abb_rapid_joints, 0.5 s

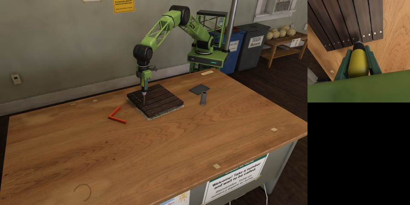R joints 6 55 56 0 69 24, 1092 -118 174, 0 -1 -100, 51 86 -1, 33. Torso joints 569. Base. Camera 2145 479 876, -74 -37 -56, -44 90 -1
MoveAbsJ [6.4,55.5,56.1,-0.2,68.6,24.5], vmax, fine, tool0;
g_MoveTo 33.1;
Set_torso [569.4];
Set_base [0.0,0.0,0.0];

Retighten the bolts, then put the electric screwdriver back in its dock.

MoveAbsJ [6.5,55.6,56.5,-0.2,68.0,24.5], vmax, fine, tool0;
g_MoveTo 0.3;
Set_base [0.0,0.1,0.0];
